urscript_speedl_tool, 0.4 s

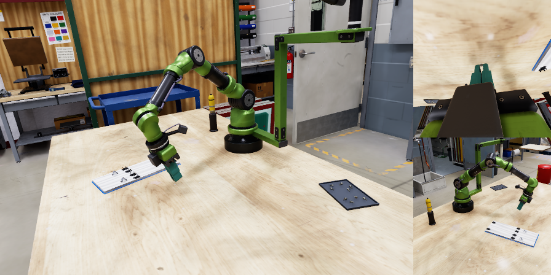R -134 414 826, 27 94 20, -61 0 80, 6. Camera 473, -3 33 94, 100 8 0

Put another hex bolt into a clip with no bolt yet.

speedl(in_tool([0.068, 0.218, -0.022, -0.01, 0.37, -0.04]), a=5)
rq_move(254)
